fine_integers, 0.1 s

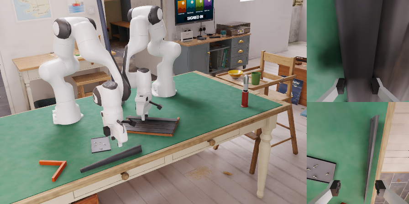R 625 -282 87, 0 0 -100, 100 0 0, 64. L 369 14 31, 10 -10 -99, 69 -71 14, 46. Camera 1823 -744 797, -81 45 -38, 51 86 -5
62514,-28221,8683,22160,22218,-31,6371,36863,1390,3074,27875,11394,852,4579

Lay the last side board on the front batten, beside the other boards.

62513,-28216,8680,22163,22216,-31,6371,36855,1292,2874,27876,11370,853,4232
